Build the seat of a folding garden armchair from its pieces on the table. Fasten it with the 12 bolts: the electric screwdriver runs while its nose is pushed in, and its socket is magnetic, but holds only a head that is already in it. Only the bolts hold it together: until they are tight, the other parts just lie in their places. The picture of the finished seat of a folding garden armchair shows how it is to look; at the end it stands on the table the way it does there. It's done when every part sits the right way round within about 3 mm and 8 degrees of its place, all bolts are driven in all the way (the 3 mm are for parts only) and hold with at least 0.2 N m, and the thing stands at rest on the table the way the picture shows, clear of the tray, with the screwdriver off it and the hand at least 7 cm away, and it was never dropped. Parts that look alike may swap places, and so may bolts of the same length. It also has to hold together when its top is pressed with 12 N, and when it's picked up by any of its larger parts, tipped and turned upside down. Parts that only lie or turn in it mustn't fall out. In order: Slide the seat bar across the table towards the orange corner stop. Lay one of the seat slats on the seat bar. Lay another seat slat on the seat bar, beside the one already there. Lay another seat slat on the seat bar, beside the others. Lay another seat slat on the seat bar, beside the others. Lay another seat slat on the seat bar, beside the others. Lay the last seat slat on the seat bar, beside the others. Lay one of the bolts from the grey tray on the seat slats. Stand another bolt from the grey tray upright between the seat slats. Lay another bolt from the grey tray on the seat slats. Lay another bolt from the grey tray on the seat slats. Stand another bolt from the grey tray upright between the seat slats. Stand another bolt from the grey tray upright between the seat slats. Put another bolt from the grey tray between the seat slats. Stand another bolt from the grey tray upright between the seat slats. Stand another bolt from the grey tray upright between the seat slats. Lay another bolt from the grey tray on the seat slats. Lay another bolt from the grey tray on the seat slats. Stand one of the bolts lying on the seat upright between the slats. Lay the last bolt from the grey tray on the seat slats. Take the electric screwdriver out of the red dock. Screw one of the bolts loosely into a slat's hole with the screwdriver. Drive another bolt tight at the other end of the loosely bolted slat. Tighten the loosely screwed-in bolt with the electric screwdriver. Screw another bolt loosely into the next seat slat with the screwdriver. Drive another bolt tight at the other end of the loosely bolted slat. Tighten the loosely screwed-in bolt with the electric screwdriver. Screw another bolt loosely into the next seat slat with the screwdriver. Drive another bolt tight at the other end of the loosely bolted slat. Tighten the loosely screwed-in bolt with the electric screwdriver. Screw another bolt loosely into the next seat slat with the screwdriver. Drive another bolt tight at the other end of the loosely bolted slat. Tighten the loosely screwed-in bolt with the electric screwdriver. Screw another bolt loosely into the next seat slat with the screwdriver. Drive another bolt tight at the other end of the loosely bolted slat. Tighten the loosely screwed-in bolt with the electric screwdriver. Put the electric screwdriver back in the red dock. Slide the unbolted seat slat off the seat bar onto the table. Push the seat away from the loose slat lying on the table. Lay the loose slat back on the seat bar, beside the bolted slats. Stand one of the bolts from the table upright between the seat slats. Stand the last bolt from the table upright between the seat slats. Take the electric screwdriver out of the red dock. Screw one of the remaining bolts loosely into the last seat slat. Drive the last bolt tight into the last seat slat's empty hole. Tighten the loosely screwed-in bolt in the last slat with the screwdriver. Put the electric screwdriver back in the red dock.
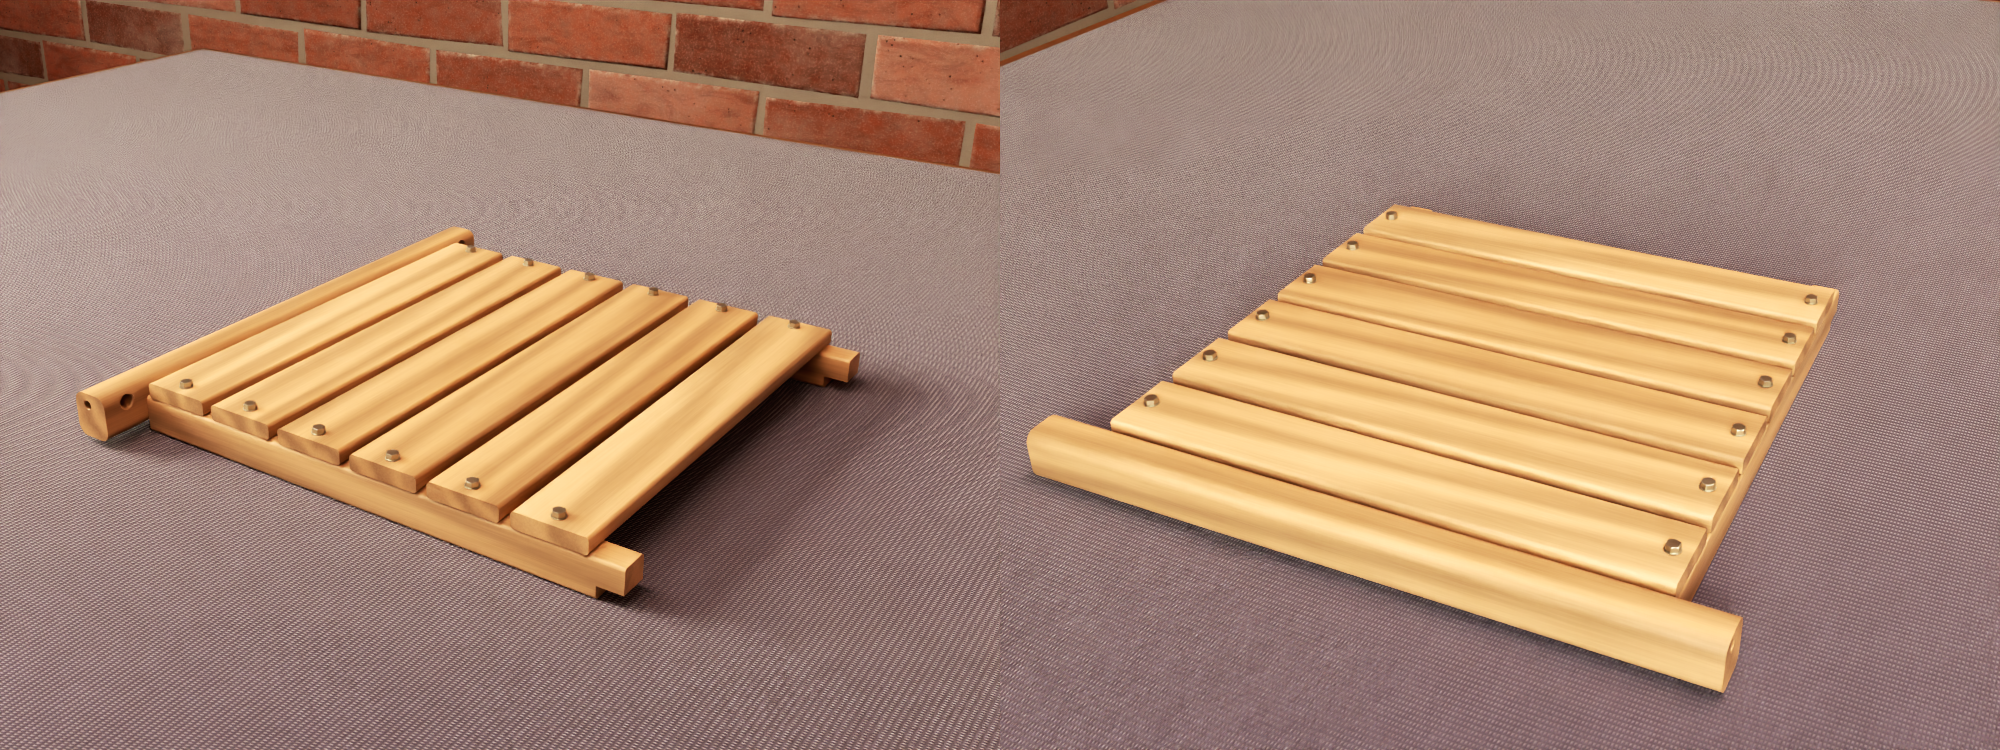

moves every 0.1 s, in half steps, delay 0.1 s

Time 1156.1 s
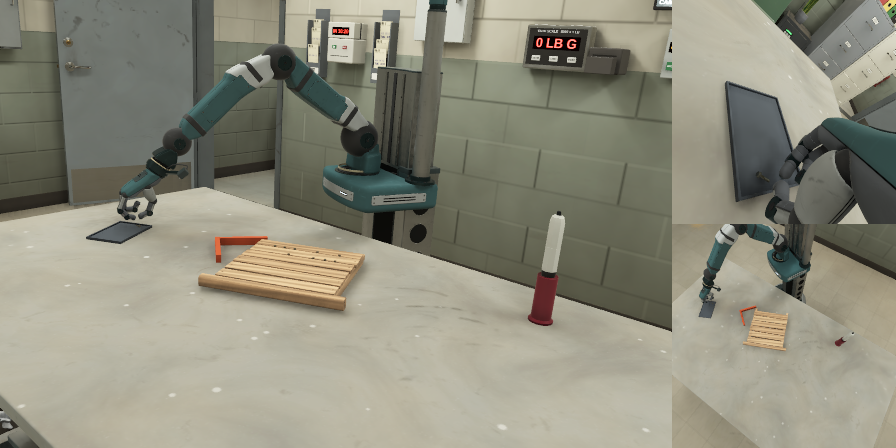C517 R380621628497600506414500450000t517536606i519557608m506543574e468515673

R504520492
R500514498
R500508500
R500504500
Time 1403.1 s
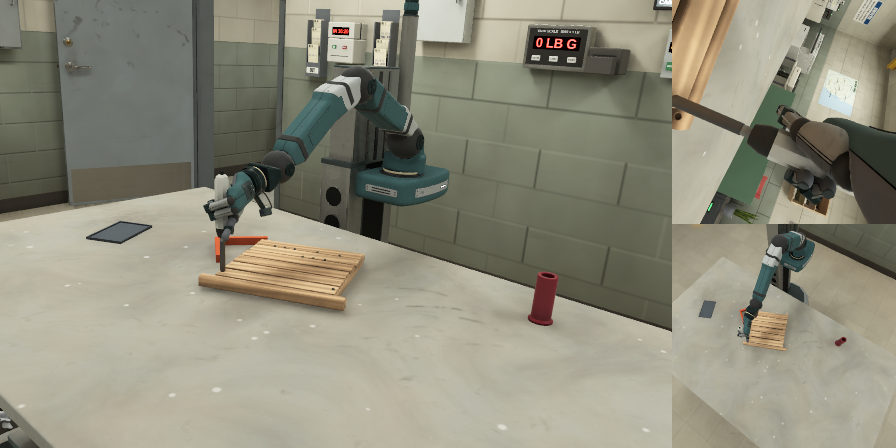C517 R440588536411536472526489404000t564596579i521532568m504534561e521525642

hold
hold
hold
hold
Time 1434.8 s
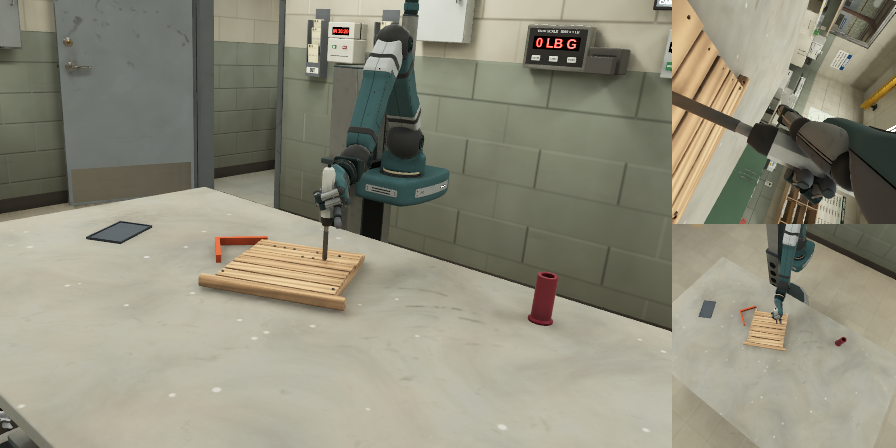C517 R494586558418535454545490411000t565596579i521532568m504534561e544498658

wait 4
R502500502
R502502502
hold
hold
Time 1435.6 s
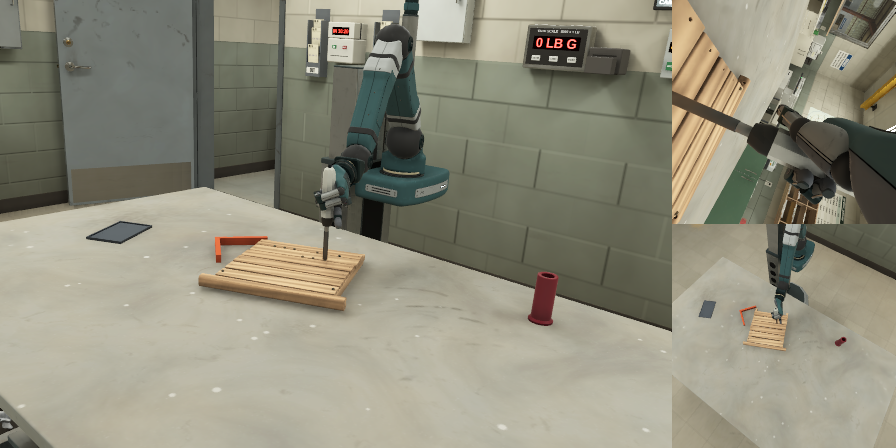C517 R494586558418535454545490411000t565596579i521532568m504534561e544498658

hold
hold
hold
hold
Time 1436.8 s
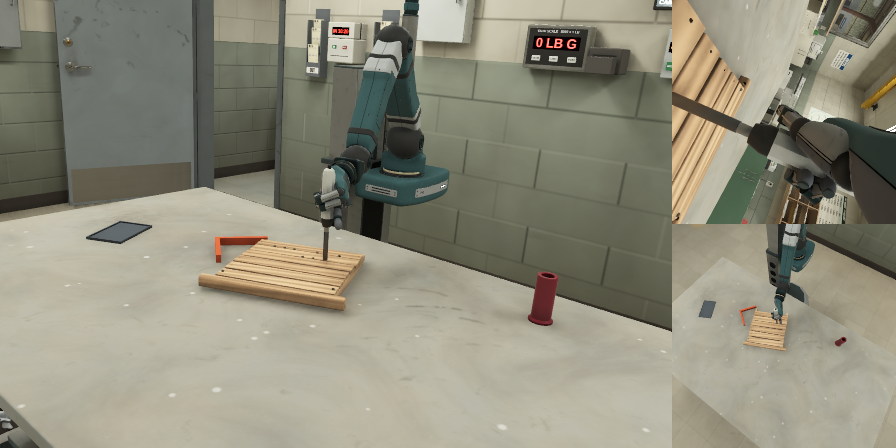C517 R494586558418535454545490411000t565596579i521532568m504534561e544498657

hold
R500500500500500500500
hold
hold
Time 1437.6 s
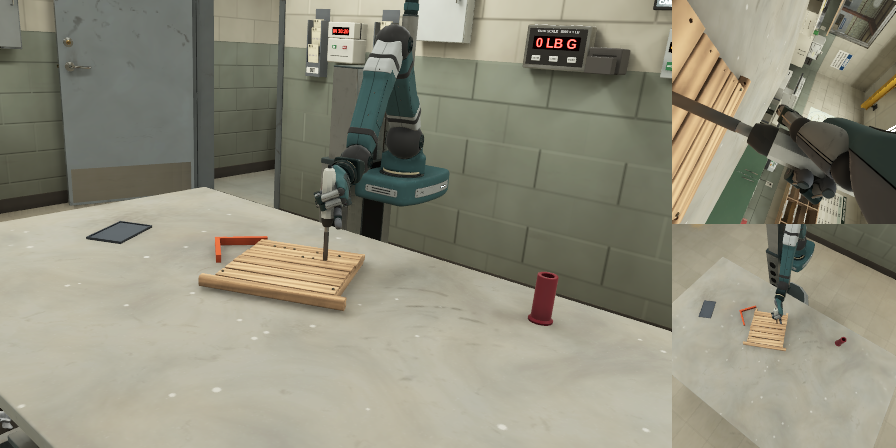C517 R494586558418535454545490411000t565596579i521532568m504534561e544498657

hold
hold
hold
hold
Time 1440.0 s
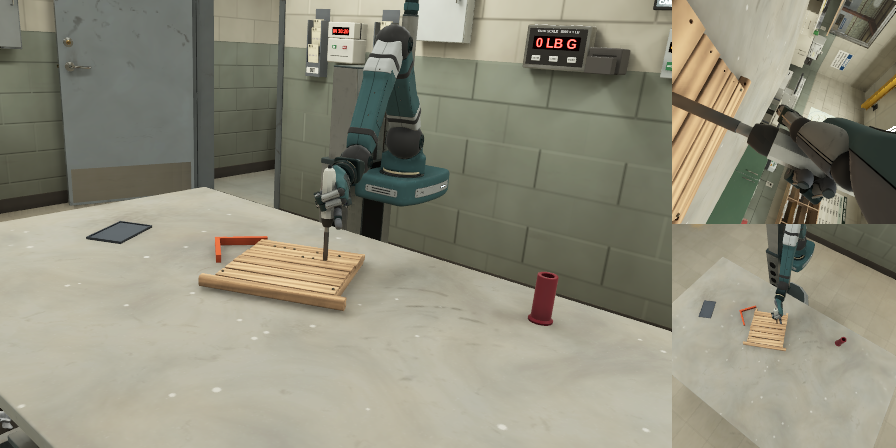C517 R495586558418535454545490411000t565596579i521532568m504534561e544498657

hold
hold
hold
hold
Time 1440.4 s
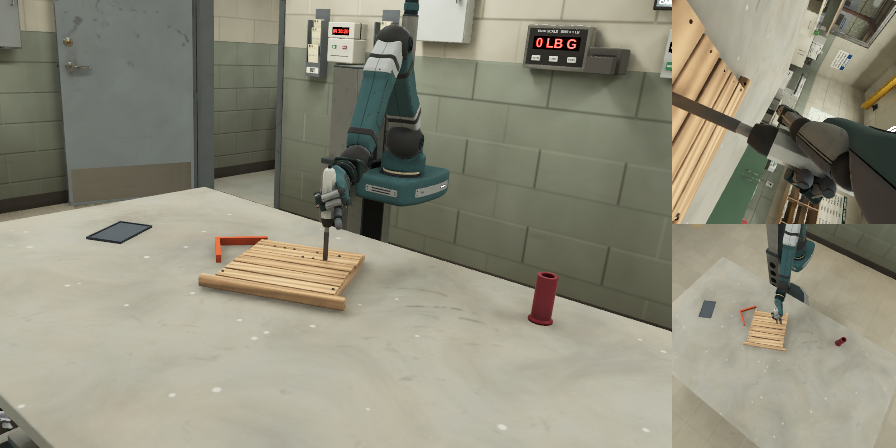C517 R495586558418535454545490411000t565596579i521532568m504534561e544498657

hold
hold
hold
hold
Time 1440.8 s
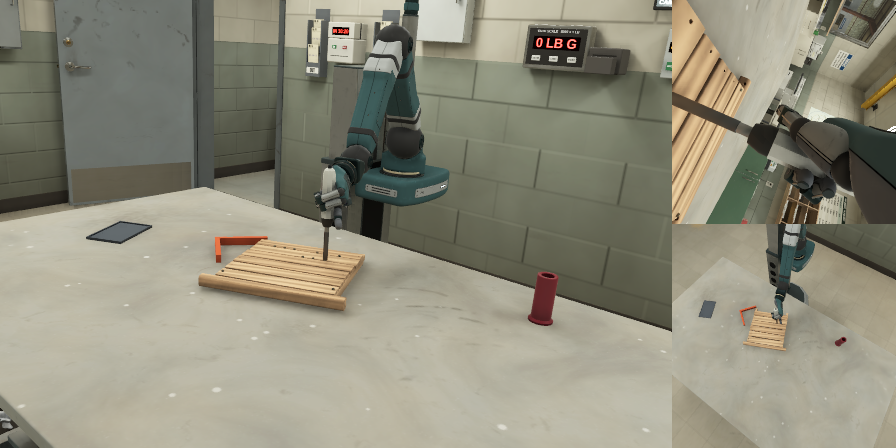C517 R495586558418535454545490411000t565596579i521532568m504534561e544498657

hold
hold
hold
hold
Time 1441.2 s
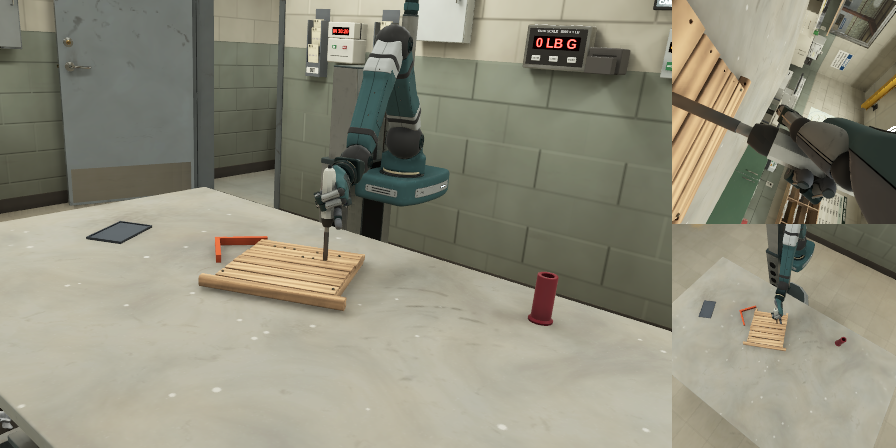C517 R495586558418535454545490411000t565596579i521532568m504534561e544498657

hold
hold
hold
hold
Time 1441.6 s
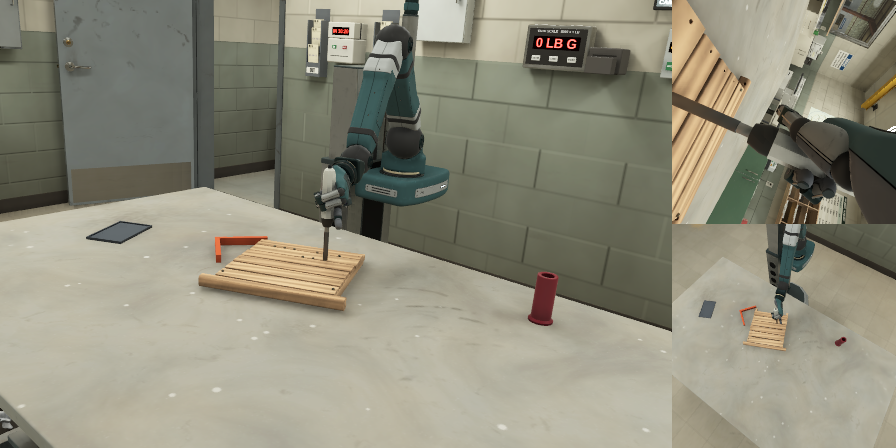C517 R495586558418535454545490411000t565596579i521532568m504534561e544498657

hold
hold
hold
hold
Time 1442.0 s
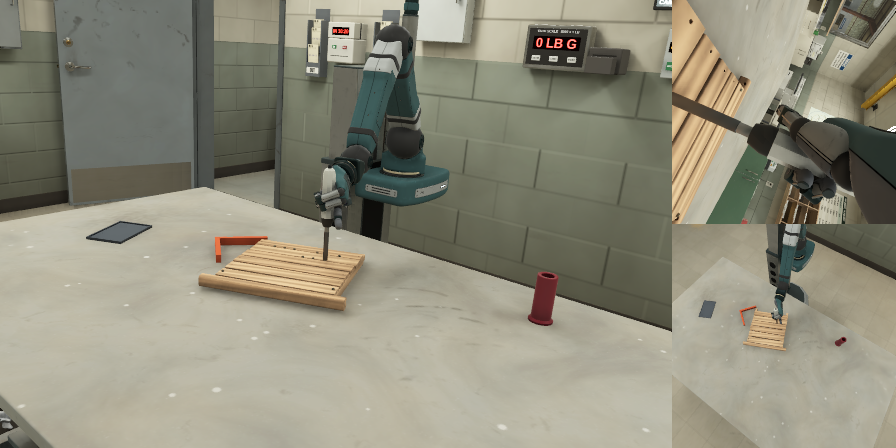C517 R495586558418535454545490411000t565596579i521532568m504534561e544498657

hold
hold
hold
hold
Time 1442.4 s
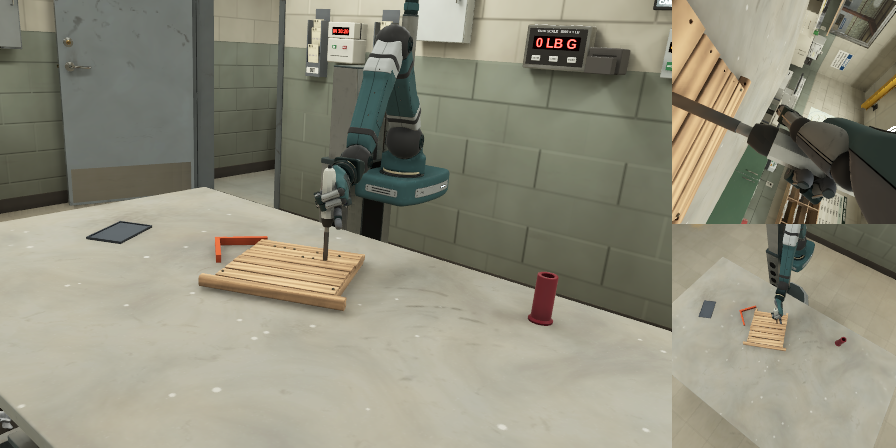C517 R495586558418535454545490411000t565596579i521532568m504534561e544498657

hold
hold
hold
hold
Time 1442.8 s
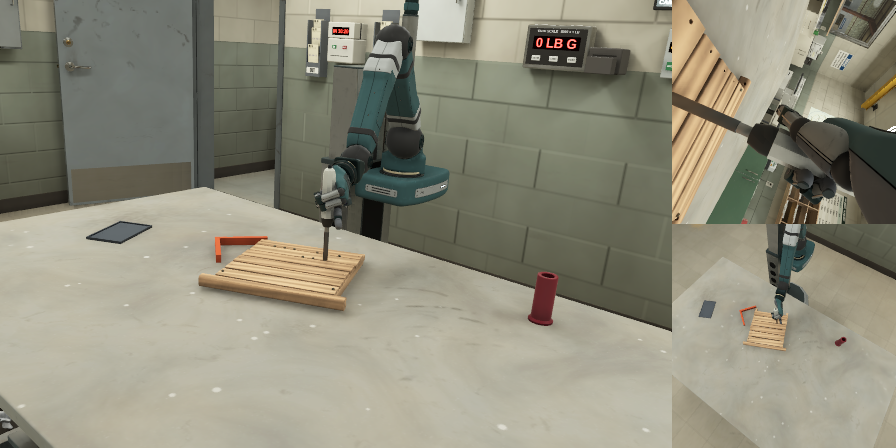C517 R495586558418535454545490411000t565596579i521532568m504534561e544498657

hold
hold
hold
R498506502
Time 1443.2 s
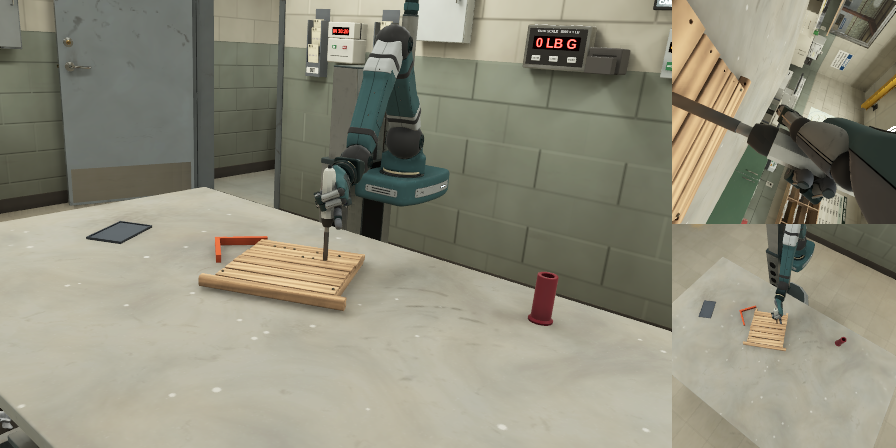C517 R495586558418535454545490411000t565596579i521532568m504534561e544498657

R496510500
R498508500
R500500502
R502496502
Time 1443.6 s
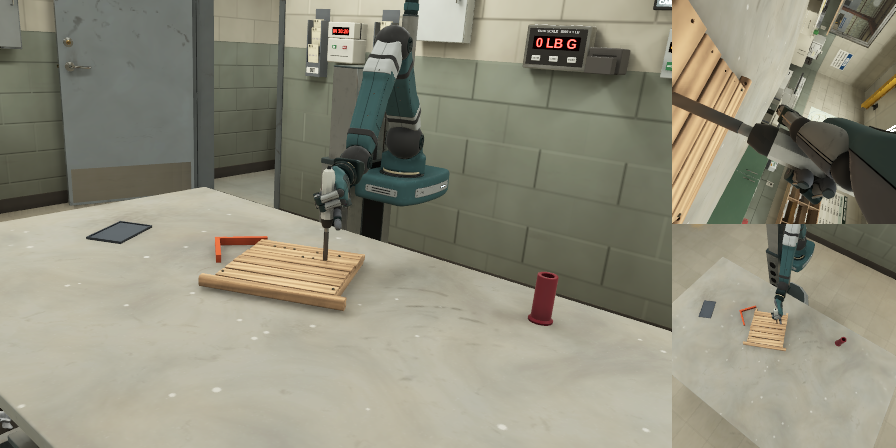C517 R494587558418536455545490411000t565596579i521532568m504534561e544498657

hold
hold
hold
hold
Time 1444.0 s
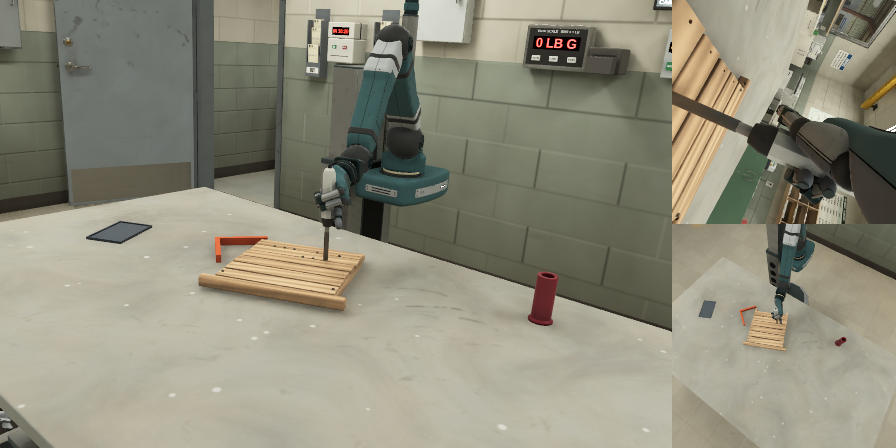C517 R495586558418535454545490411000t565596579i521532568m504534561e544498657

hold
R500502502
R500504500
hold
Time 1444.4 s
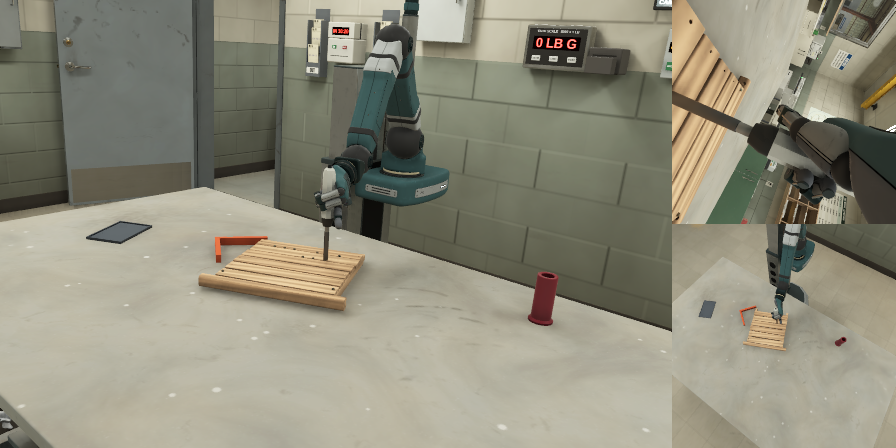C517 R495586558418535454545489411000t565596579i521532568m504534561e544498657

hold
hold
hold
hold
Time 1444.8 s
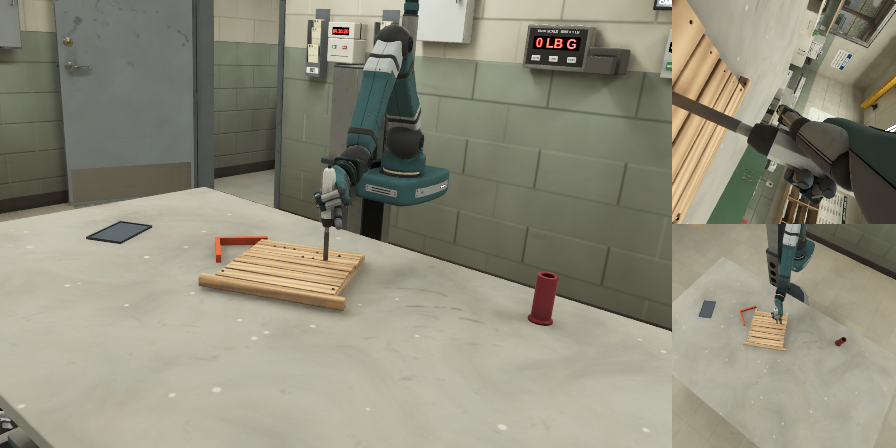C517 R495587558418535454545489411000t565596579i521532568m504534561e544498657

hold
hold
hold
hold
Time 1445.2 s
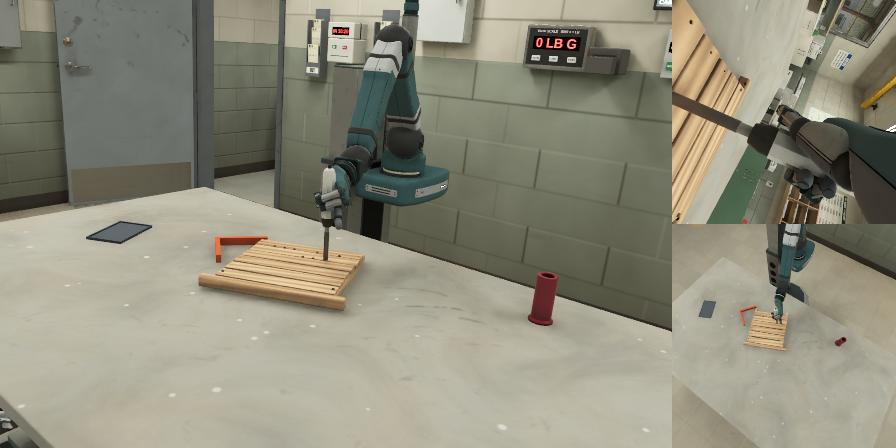C517 R495587558418535454545489411000t565596579i521532568m504534561e544498657

hold
hold
hold
hold
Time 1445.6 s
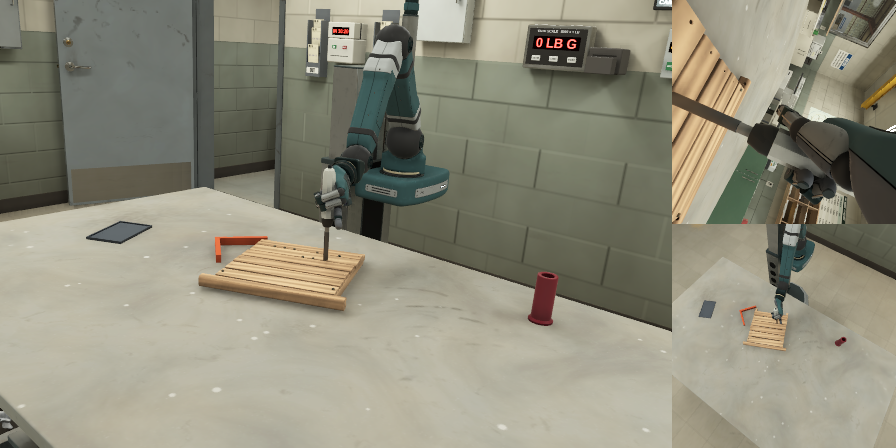C517 R495587558418535454545489411000t565596579i521532568m504534561e544498657

hold
hold
hold
hold
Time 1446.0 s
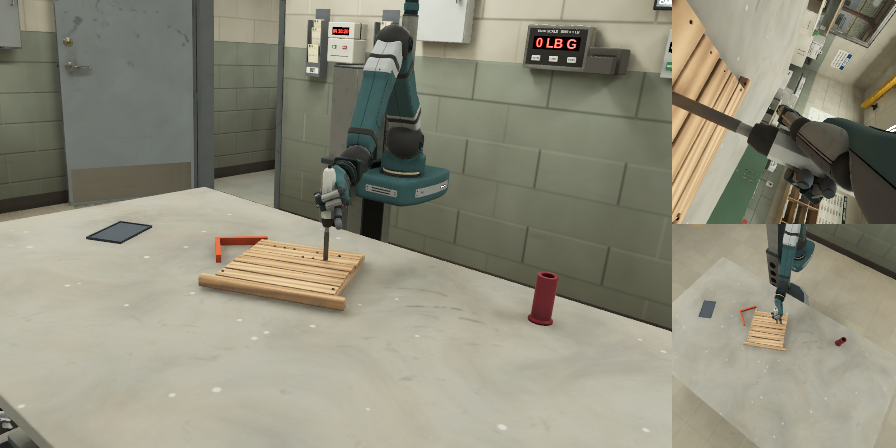C517 R495587558418535454545489411000t565596579i521532568m504534561e544498657

hold
hold
hold
hold
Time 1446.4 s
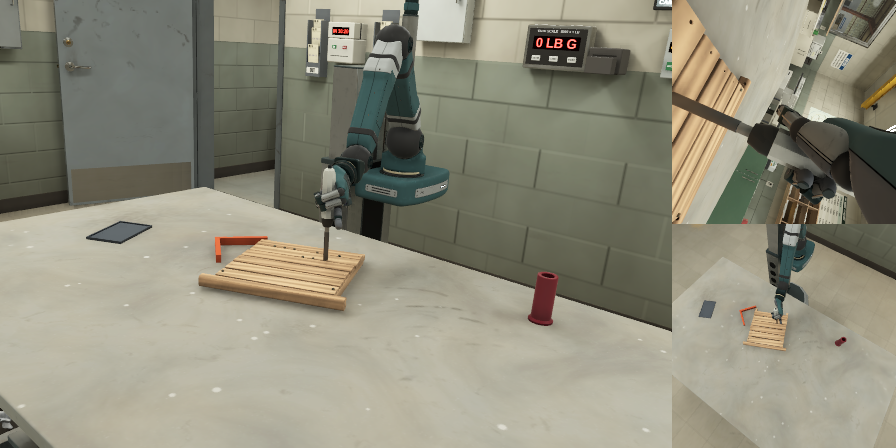C517 R495587558418535454545489411000t565596579i521532568m504534561e544498657

hold
hold
hold
hold
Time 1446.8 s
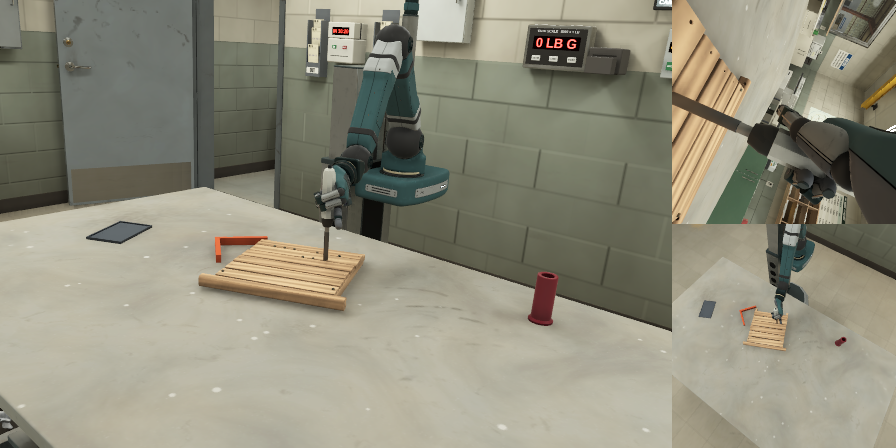C517 R495587558418535454545489411000t565596579i521532568m504534561e544498657

hold
hold
hold
hold
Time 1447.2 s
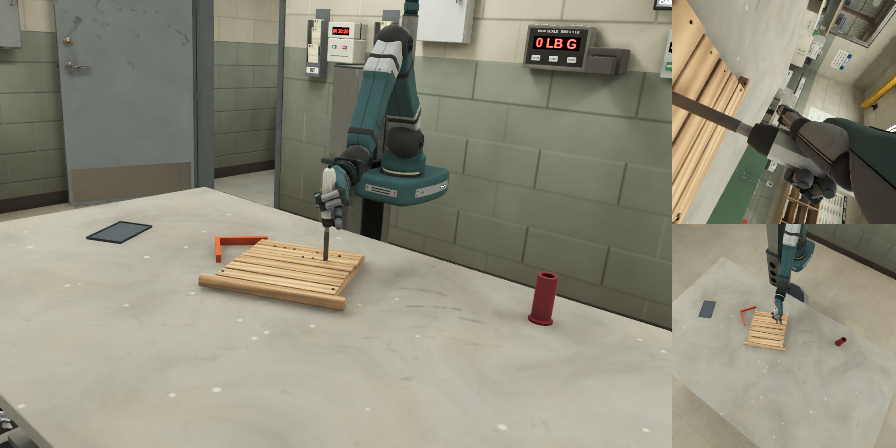C517 R495587558418535454545489411000t565596579i521532568m504534561e544498657

hold
hold
hold
hold
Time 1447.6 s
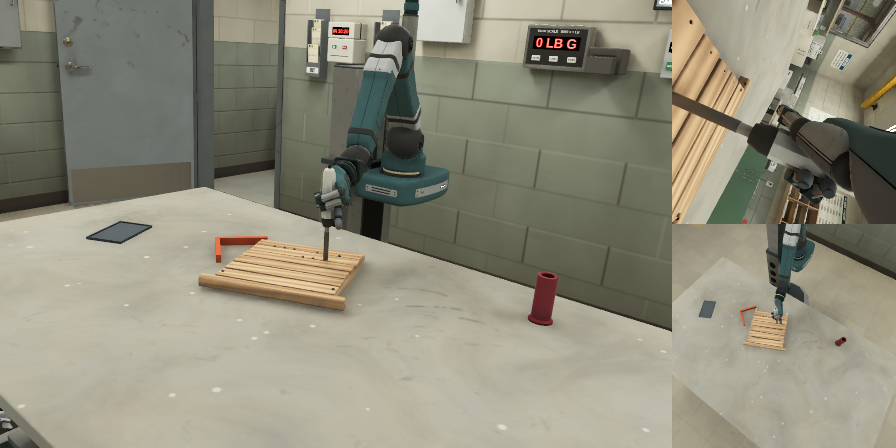C517 R495587558418535454545489411000t565596579i521532568m504534561e544498657

hold
hold
hold
hold
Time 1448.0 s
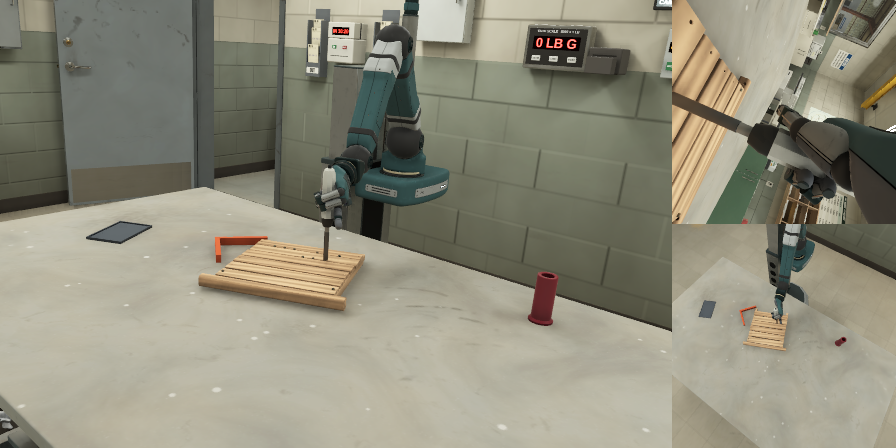C517 R495587558418535454545489411000t565596579i521532568m504534561e544498657

hold
hold
hold
hold
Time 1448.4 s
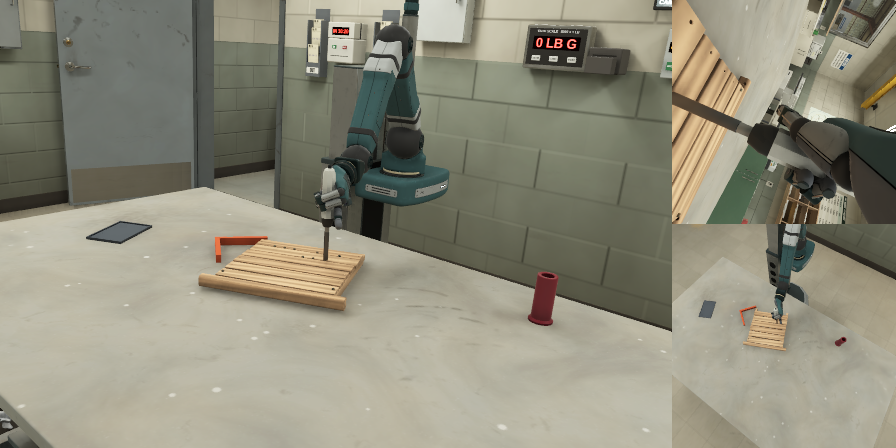C517 R495587558418535454545489411000t565596579i521532568m504534561e544498657

hold
hold
hold
hold
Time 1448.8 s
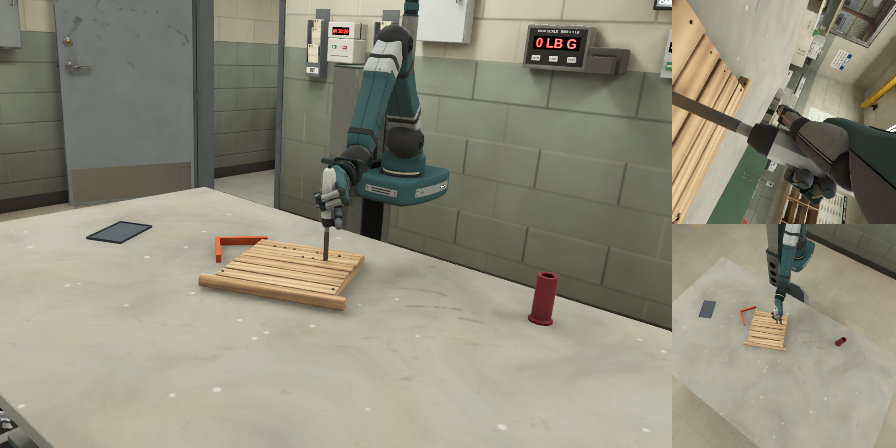C517 R495587558418535454545489411000t565596579i521532568m504534561e544498657

hold
hold
hold
hold
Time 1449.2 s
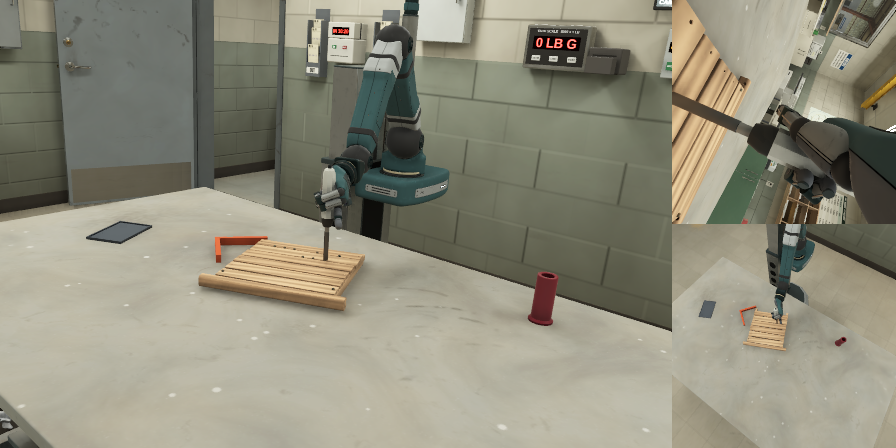C517 R495587558418535454545489411000t565596579i521532568m504534561e544498657

hold
hold
hold
hold
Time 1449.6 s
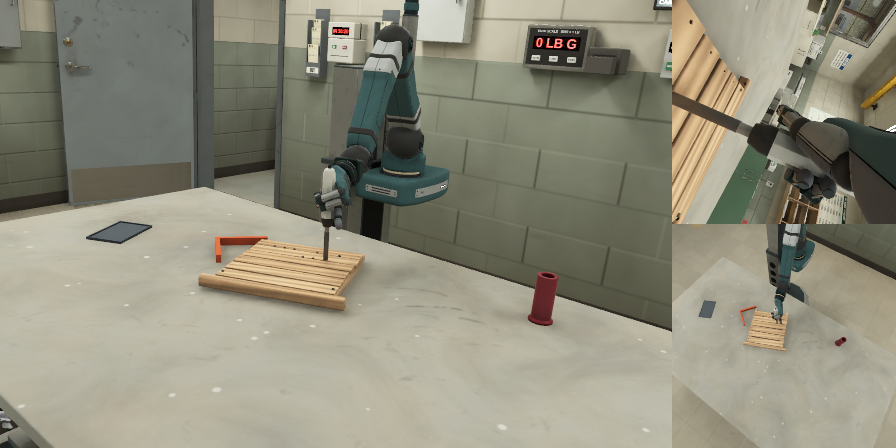C517 R495587558418535454545489411000t565596579i521532568m504534561e544498657

hold
hold
R500500502
R500496502
